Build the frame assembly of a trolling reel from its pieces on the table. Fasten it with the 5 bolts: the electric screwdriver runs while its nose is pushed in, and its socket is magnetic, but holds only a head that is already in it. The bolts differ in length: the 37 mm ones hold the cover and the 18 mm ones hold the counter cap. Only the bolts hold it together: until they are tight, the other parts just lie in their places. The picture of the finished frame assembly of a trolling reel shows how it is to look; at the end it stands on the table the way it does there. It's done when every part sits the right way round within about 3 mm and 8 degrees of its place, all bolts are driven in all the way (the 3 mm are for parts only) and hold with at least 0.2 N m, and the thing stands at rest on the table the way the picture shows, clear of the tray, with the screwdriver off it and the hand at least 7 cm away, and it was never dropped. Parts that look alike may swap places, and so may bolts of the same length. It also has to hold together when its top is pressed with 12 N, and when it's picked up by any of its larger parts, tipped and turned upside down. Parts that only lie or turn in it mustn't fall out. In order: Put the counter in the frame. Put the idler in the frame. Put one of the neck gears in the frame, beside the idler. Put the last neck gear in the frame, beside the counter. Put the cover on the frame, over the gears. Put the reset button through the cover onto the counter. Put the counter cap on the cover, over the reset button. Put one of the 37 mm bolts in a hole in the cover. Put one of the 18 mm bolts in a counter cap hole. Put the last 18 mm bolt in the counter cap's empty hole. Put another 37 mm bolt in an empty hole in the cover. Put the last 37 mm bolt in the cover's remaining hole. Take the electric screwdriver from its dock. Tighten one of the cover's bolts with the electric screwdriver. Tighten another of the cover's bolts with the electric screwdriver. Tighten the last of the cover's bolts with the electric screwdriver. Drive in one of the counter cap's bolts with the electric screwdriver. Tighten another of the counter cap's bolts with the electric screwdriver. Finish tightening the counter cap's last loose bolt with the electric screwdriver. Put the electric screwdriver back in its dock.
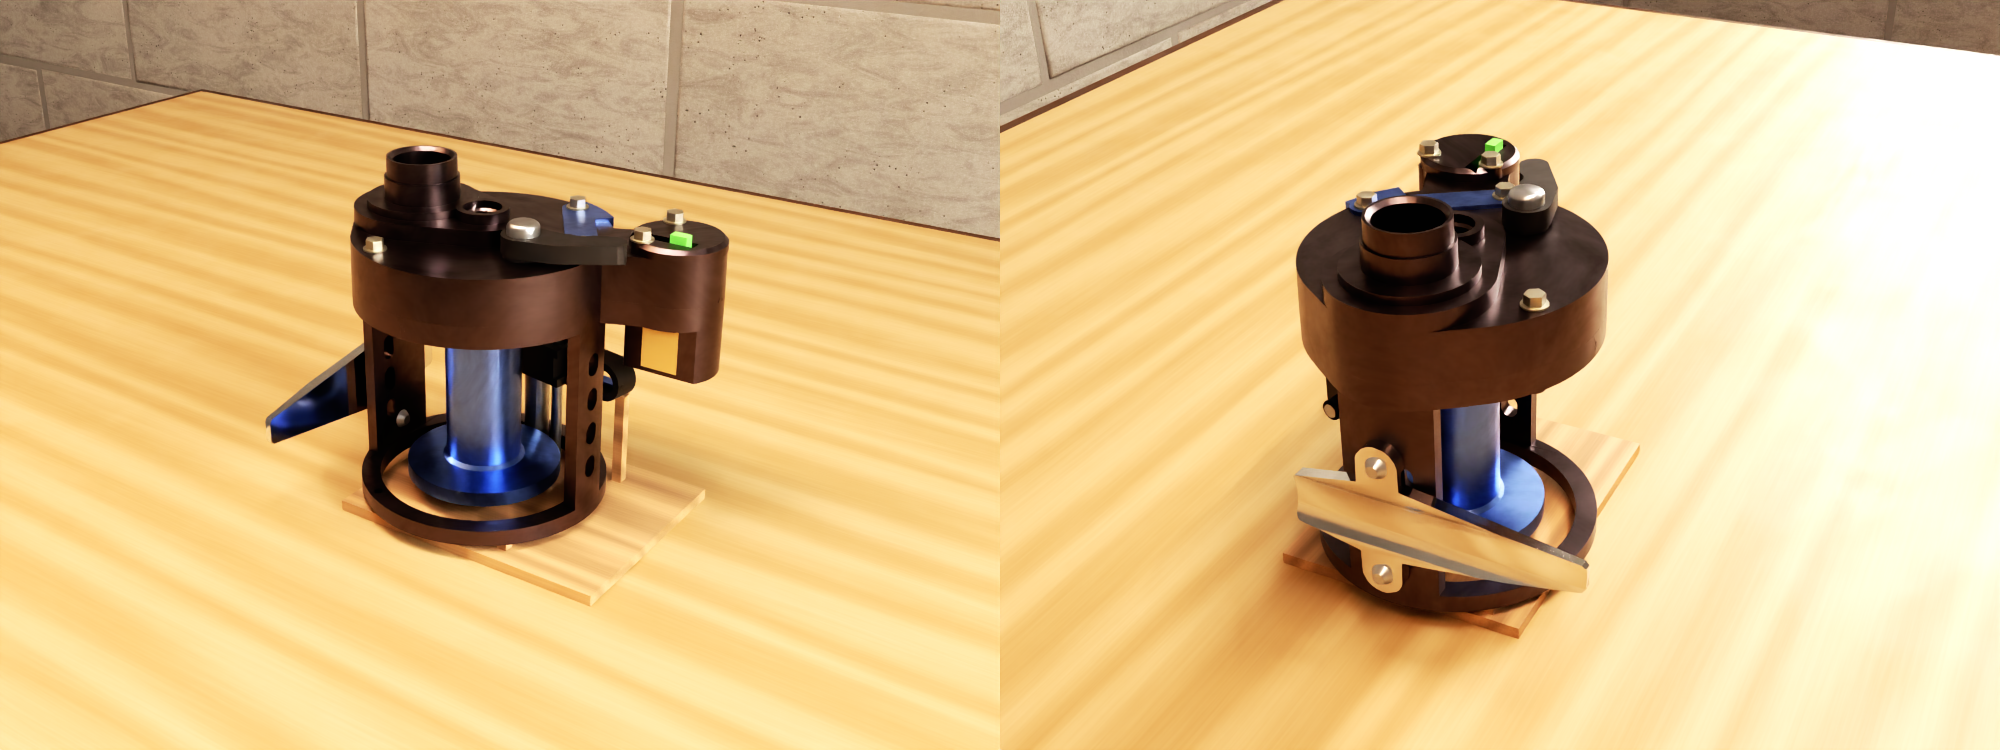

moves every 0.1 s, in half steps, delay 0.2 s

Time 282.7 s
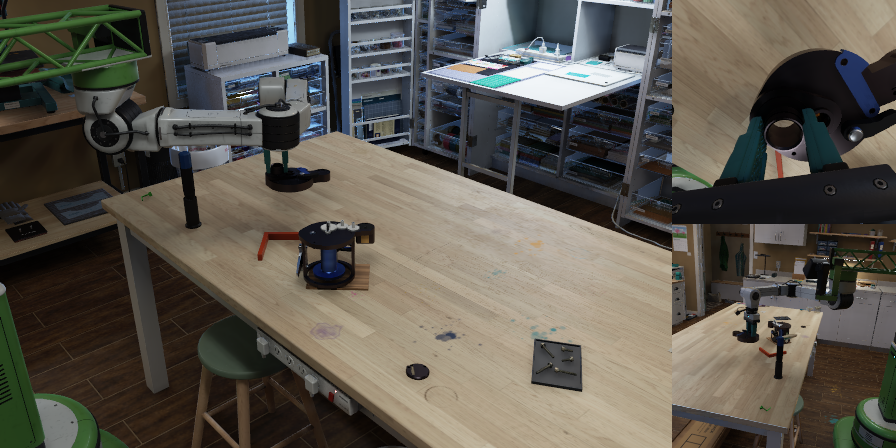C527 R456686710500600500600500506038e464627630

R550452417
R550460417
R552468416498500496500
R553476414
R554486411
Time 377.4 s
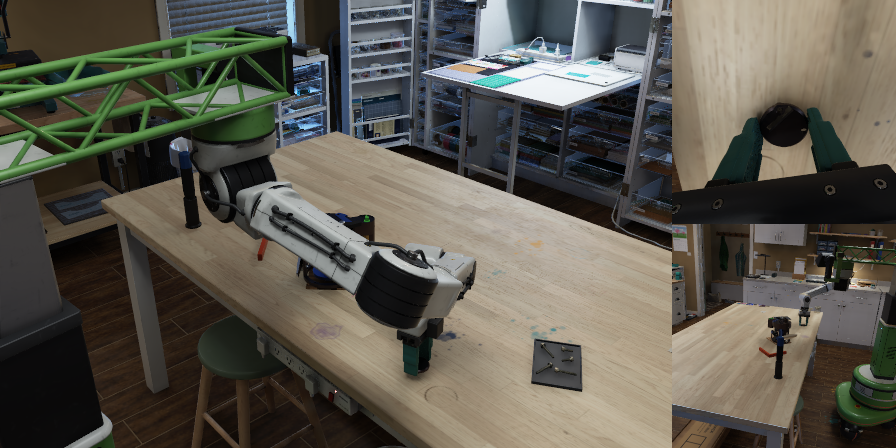C527 R537722532500600500555500584047e519631458

R489440575500470500500
R487440585500468500500
R485440588500466500500
R483440589500464500500
R481440590501464502500
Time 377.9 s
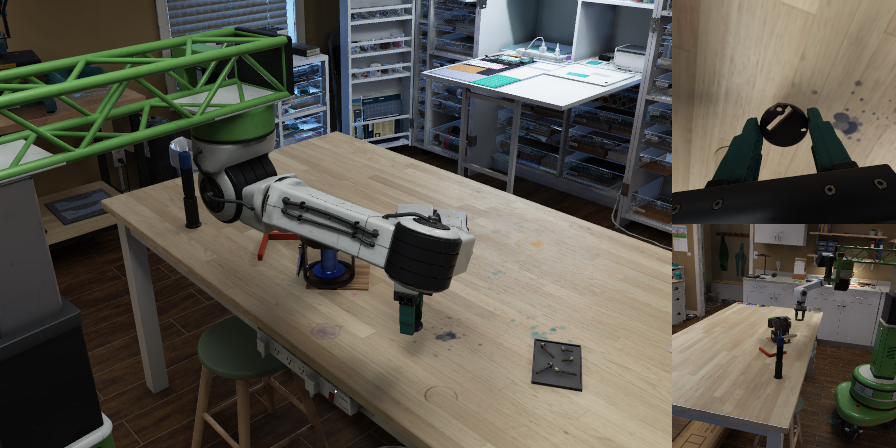C527 R534707549500600500535500594047e530623470

R485438588501466502500e541478582
R488438589500466500500
R489438591500466500500
R488440594500464500500
R489442591500464500500
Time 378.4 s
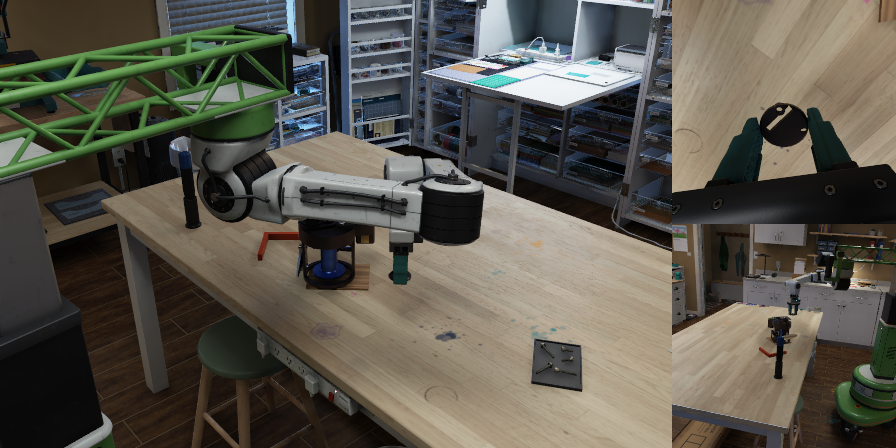C527 R530691572500600500504500600047e542615492

R488446589500464500500
R485456593502464499500
R483466598502462499500
R481476602500462500500
R480484605500460500500
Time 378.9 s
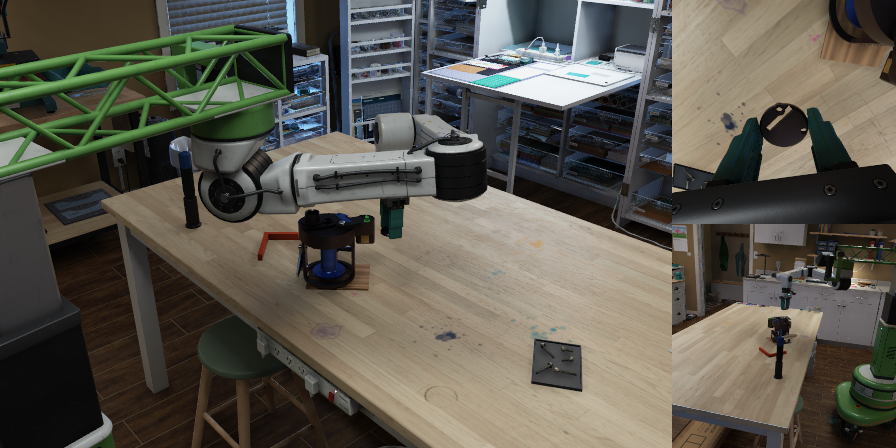C527 R527677596500600500472500596047e548608517

R482490608502458499500
R484496607502458499500
R486506599502462499500
R490516585500468500500
R493524566500474500500
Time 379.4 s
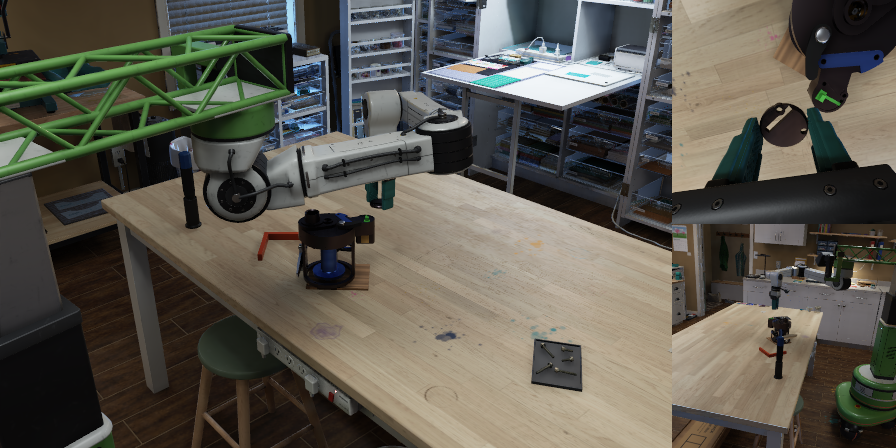C527 R522673623500600499439500579047e546608545

R495526549502482499500
R498526529502488499500
R502526515
R500518504
hold
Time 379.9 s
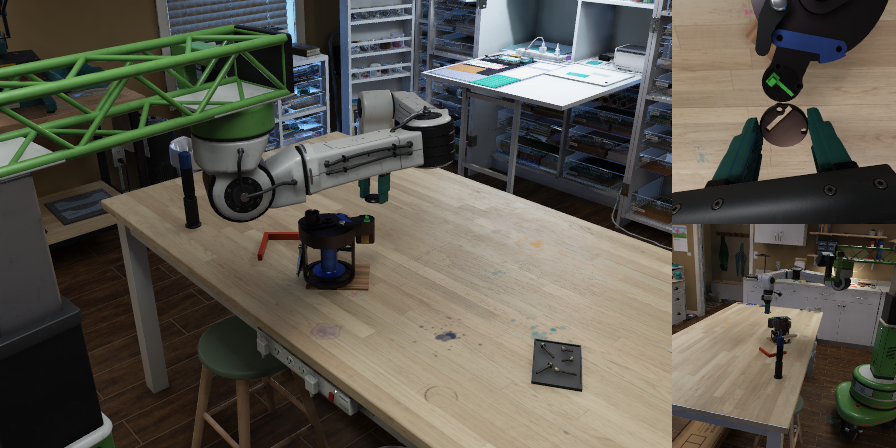C527 R520679639500600499424500565047e542613560

R500498500
hold
hold
hold
hold
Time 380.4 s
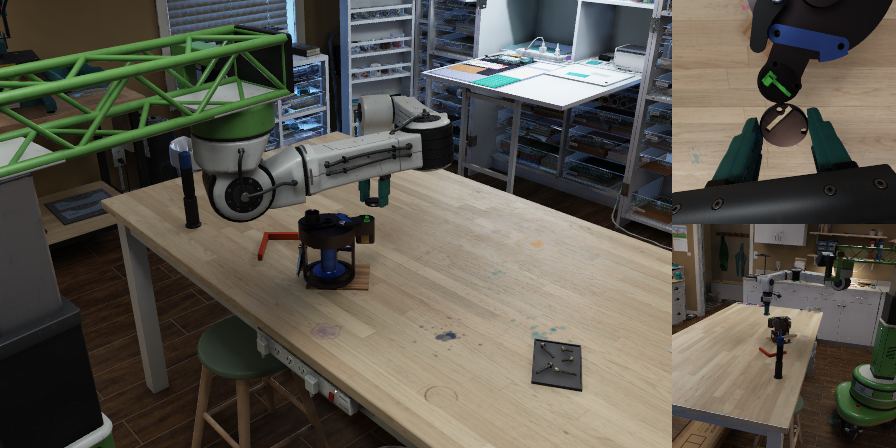C527 R520681640500600499423500564047e541614561

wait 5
R496500497
R491502491
R487504484
R479506475
R477510471
R479514475
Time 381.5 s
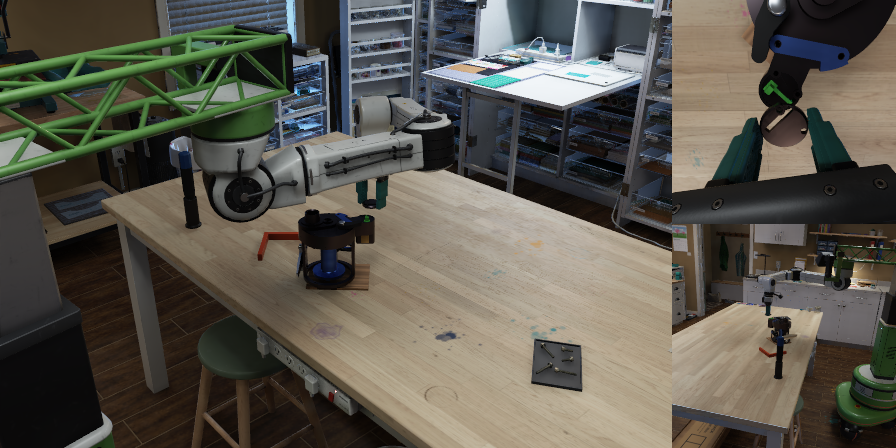C527 R518682638500600500423500564047e542614560

R486514483499500503500
R492514490
R498512496
hold
hold
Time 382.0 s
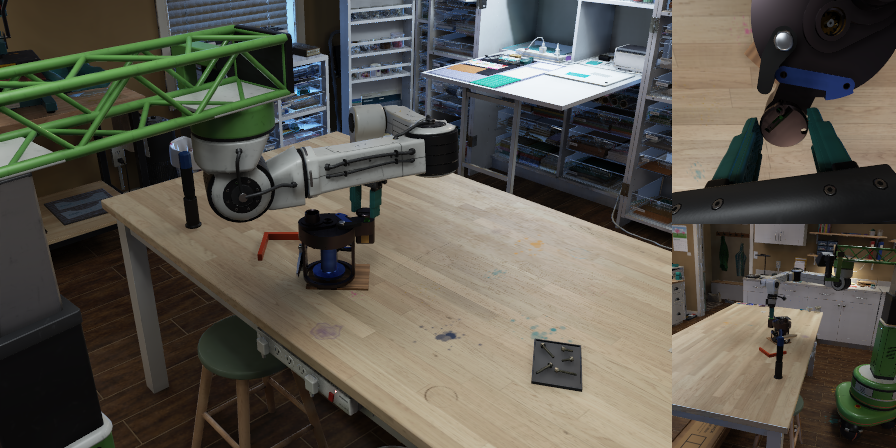C527 R515685633499600499423500564047e543616557

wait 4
R500500500
R500502500499500498500
hold
R500502500
R499502503
hold
